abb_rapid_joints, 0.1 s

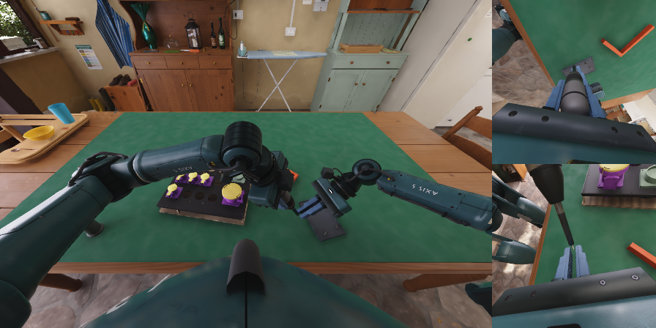R joints 52 63 -73 103 -63 63 -81, 373 -179 78, -19 70 -69, 97 24 -2, 8. L joints 69 15 -72 118 -114 82 -17, 348 -95 201, 14 -48 -87, 90 -31 31, 35. Torso joints 372. Base. Head 0 44. Camera 112 0 543, 72 0 -70, 0 -100 0
T_ROB_R: MoveAbsJ [52.0,63.0,-73.0,103.1,-62.6,63.0,-81.2], vmax, fine, tool0;
T_ROB_R: g_MoveTo 8.4;
T_ROB_L: MoveAbsJ [68.9,14.7,-71.8,117.7,-114.3,82.2,-17.0], vmax, fine, tool0;
T_ROB_L: g_MoveTo 35.1;
Set_torso [371.8];
Set_base [0.0,0.0,0.0];
Set_head [0.0,44.1];

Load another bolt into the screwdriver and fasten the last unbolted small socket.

T_ROB_R: MoveAbsJ [53.2,63.4,-73.4,103.2,-63.2,63.5,-75.6], vmax, fine, tool0;
T_ROB_R: g_MoveTo 11.4;
T_ROB_L: MoveAbsJ [69.4,15.5,-70.9,118.5,-113.2,82.8,-16.9], vmax, fine, tool0;
T_ROB_L: g_MoveTo 25.5;
Set_base [0.0,-0.1,0.0];
